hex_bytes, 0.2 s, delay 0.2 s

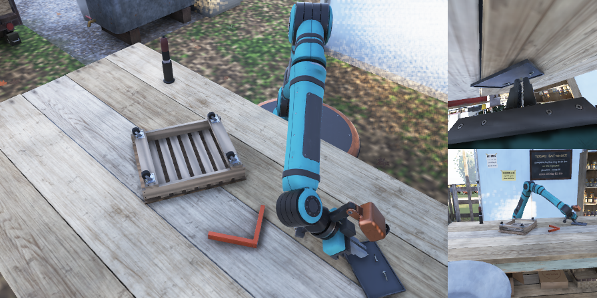R 331 860 548, 75 65 -9, 13 -1 99, 6. Base. Camera 889, -1 68 73, 100 1 0

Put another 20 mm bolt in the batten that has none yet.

8CB8456068299128FFF77800800800
